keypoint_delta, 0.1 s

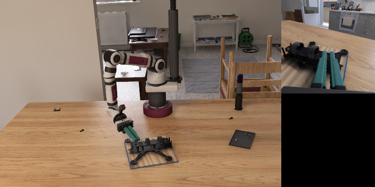R -66 765 1296, 48 21 -85, -88 5 -48, 6. Camera 830, -2 38 92, 100 6 0

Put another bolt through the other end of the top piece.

R500500501495500497506500502
